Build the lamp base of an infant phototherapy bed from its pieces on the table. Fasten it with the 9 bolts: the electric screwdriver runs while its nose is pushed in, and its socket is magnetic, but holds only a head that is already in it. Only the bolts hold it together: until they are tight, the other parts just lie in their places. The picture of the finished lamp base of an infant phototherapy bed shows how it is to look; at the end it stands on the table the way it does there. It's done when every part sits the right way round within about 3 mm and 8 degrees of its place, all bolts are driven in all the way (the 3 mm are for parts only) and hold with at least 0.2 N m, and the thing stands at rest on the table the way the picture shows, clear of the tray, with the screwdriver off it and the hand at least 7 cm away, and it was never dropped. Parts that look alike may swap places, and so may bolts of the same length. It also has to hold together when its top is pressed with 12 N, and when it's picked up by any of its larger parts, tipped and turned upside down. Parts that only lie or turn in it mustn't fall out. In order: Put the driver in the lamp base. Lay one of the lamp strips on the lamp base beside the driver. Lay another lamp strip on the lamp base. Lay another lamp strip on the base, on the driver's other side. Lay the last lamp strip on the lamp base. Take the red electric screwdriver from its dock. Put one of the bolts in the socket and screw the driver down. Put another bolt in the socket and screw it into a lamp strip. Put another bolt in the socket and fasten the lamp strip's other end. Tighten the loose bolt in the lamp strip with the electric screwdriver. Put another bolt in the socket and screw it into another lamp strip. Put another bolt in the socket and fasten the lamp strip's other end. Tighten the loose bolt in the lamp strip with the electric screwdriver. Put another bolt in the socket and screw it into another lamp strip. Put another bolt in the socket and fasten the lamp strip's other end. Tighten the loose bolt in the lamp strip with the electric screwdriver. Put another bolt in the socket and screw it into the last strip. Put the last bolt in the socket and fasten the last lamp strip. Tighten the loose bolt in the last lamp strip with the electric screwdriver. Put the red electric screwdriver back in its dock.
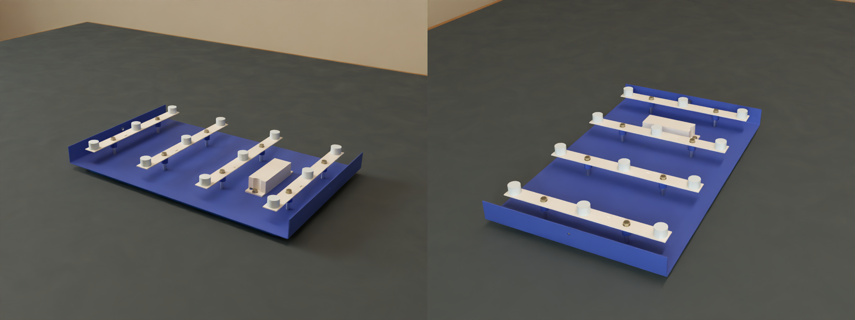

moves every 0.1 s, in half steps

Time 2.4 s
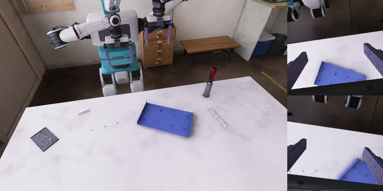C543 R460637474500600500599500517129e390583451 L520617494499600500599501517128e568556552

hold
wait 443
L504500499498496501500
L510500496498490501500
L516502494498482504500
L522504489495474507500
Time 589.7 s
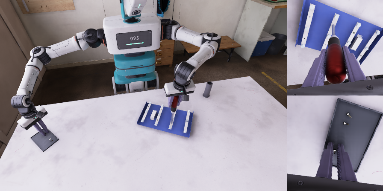C543 R348700388499600500452500412010e350611460 L535656398495596527402500482034e582593442

R494482502500500500503
R488482505500500500503
R482482507500500500503
R485486508500500500495
R487492506
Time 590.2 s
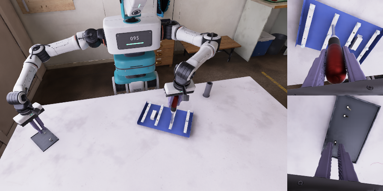C543 R345696390499600500452500412013e349608462 L535656398495596526402500482034e582593442

hold
R498500501500500500504
hold
hold
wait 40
R500502500
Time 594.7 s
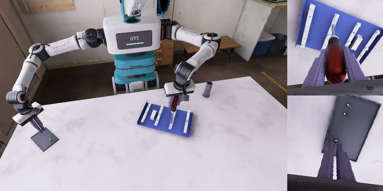C543 R344696390499600500452500412007e348608463 L535656398495596527402500482034e582593442

R498504501500498500500
R498508501500494500500 L500506497
R500514500500494500500 L499510496
R500518500500496500500 L499510496
R500518500 L502510496
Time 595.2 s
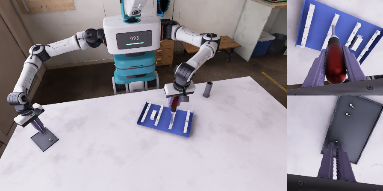C543 R344699391499600500456500410007e349609462 L535656398495596527402501482034e581593441

R499514498500498500500 L502510496
R499510498
R500506500
hold
R502502499
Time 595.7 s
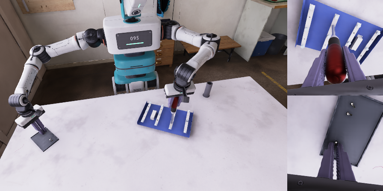C543 R344701391499600500457499410007e349609462 L535657398495596528402500482034e581593441

R502502499500500500493
hold
R500504500
hold
hold
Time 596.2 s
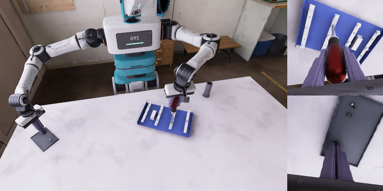C543 R344701391499600500457499410002e349609462 L535657398495596528402500482034e581593441

hold
L502508496
hold
L500508497
L500508497
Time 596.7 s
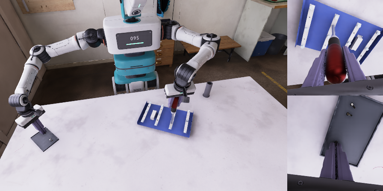C543 R344701391499600500457499410002e349609462 L535657398495596528402500482034e581593441

hold
L500506497
L502504499
L500502500
L500500500
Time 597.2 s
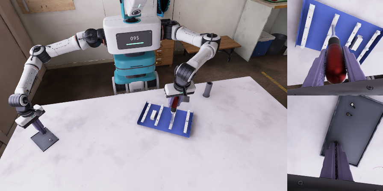C543 R344701391499600500457499410002e349609462 L535657398495596527402500482034e582593441

L500498500
L500496503
L498490501
L498484501
L498474501
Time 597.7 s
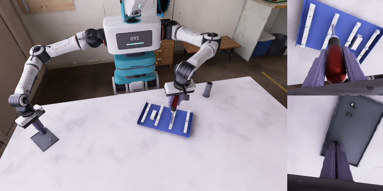C543 R344701391499600500456500410002e349609462 L535655398495596526402500482034e582592442

L500474503e498480501
L500478503
L498482501
hold
hold
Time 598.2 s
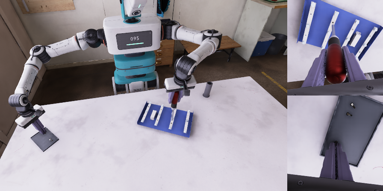C543 R344701391499600500457500410002e349610462 L535650399495596526402500482034e582589442

hold
hold
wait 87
R500500500 L497496500500498500500
R500492500 L490494498500494500500
R503480500 L480492496499488498500
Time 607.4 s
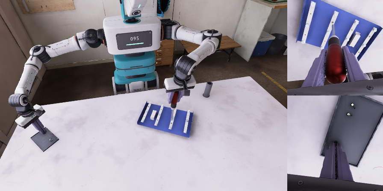C543 R344701391499600500457500410002e349609462 L535650399495596526402500481034e582589442

R507464499500500497500 L469488492499480498500
R523460499499498493500 L460484490497474500500
R547464499499496487500 L454484490496470498500
R570472498497496481500 L451484490496466498500
R588484497496494474500 L448482489497466500500
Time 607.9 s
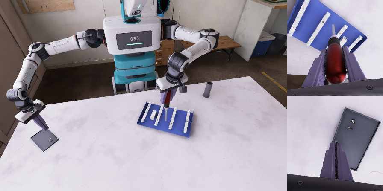C543 R352691390506600499458502409002e348606464 L525646396491597523409501458034e577587440

R601494497496492471500 L450480488497466500500
R607496494495492470500 L450482488499466498500
R610496495495492470500 L450482488500466500500
R610498495495492470500 L450482488498466501500
R608498496495492470500e502504490 L448482489498468501500
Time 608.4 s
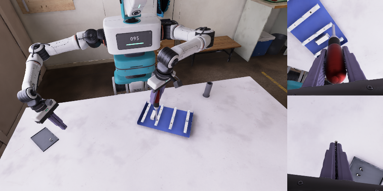C543 R384690389535594496467509406002e348607464 L509641393484597517430501428034e570584437

R608494496493494471500 L451482490498468501500
R607490494492494470500 L451480487498466501500
R605492496492494470500 L453480488501466502500
R605490493492494470500 L451480490501466502500
R607492494492494473500 L451480490500466503500
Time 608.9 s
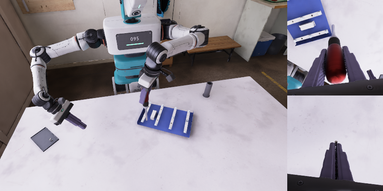C543 R414687388560579494476511403002e350611460 L495636389479597511457501410034e562580435

R605494496492494473500 L452482491501468504500
R604492497491494471500 L455486491501470504500
R602492496491494471500 L459490493500474503500
R604490494491496471500 L469498495501480502500
R604490494491496471500 L479504494501488502500
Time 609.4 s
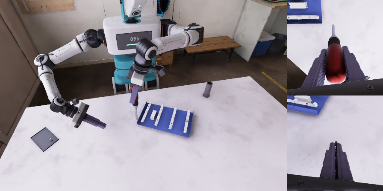C543 R443685387580560492484508402002e354621454 L483634387474596505483501402034e556578434

R605492496491496471500 L490508498500494500500
R602492496491498471500 L497506500
R600492495489498472500 L500502500
R595492494489498472500
R589494499492498475500
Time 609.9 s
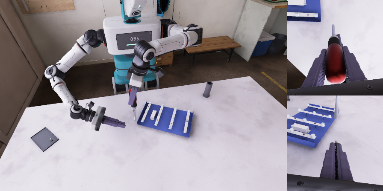C543 R472683386593535491490503401002e365638449 L482635387474596505485501401034e555579434

R574494499493498480500
R551494498494500487500
R528496499496500493500
R511498501
hold
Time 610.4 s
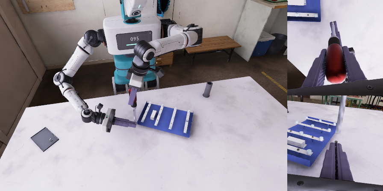C543 R485682386597523491491500400002e373646448 L482635387474596505485501401034e555579434

hold
hold
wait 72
L500502500
L500504500
L502510499
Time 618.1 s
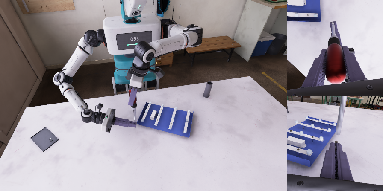C543 R485682386597523491491500400002e373646448 L482636387474596505485501401034e555579434

L502514499
L501514502
L501514502
R500498500 L500510500
L500506500
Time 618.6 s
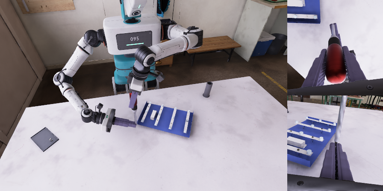C543 R485682386597523491491500400002e373646448 L482640386474596505485501401034e556581433

L500504500
L500504500
hold
L501504502
R500496500500500497500
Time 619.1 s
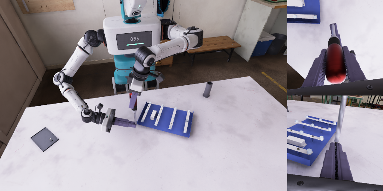C543 R485682386597524491491500400002e373646448 L482641387474596505485501401034e556581433

hold
hold
hold
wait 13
L500500500
L502498499
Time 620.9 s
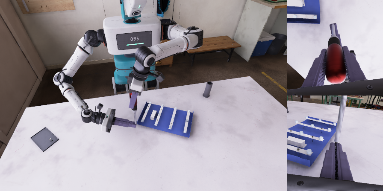C543 R485682386597523491491500400002e373646448 L482640386474596505485501401034e556581433

L501496502
L501494502
hold
L500492500
L500494500
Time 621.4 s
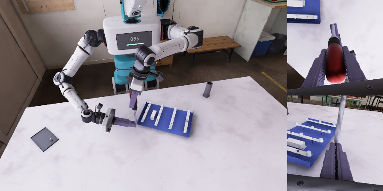C543 R485681386597522491491500400002e373646448 L483640387474596505485501401034e556581433

L500498500
L500502500
L500504500
L501504502
L501502502
